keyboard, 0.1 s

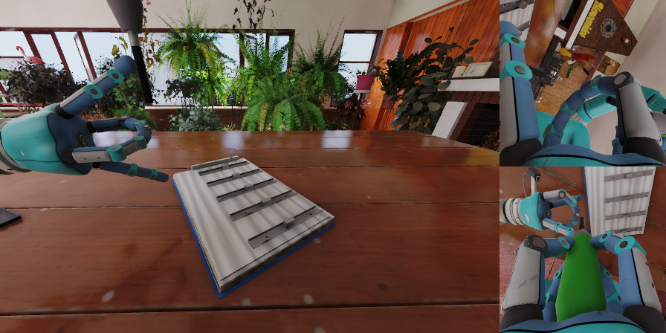R -130 -108 231, 0 100 1, 93 1 -36, 26, tips 0 -20 122, 20 0 122, 0 19 122, -21 0 122. L -138 56 230, 92 -2 40, -39 -25 89, 0, tips 0 6 111, 83 0 119, 0 -5 110, -83 0 119. Base. Head -24 25. Camera 213, 0 42 91, 100 0 0

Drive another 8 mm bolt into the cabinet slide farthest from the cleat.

R> x15
